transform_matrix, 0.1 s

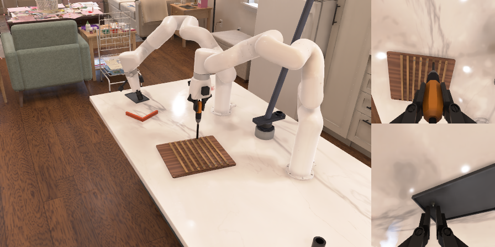R 445 -664 795, -26 10 -96, -30 -95 -2, 10. L 352 -93 964, 2 -3 -100, -100 0 -2, 27. Camera 1141 1253 1740, -41 -77 -49, -89 46 2
right matrix: 0.919 -0.296 -0.260 0.445 -0.278 -0.955 0.105 -0.664 -0.279 -0.024 -0.960 0.795; gripper: 0.010
left matrix: -0.004 -1.000 0.019 0.352 -1.000 0.003 -0.029 -0.093 0.029 -0.020 -0.999 0.964; gripper: 0.027

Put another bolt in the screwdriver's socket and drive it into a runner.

right matrix: 0.919 -0.297 -0.258 0.445 -0.279 -0.955 0.104 -0.664 -0.277 -0.023 -0.961 0.792
left matrix: -0.002 -1.000 0.010 0.351 -1.000 0.002 -0.019 -0.091 0.019 -0.010 -1.000 0.958; gripper: 0.001
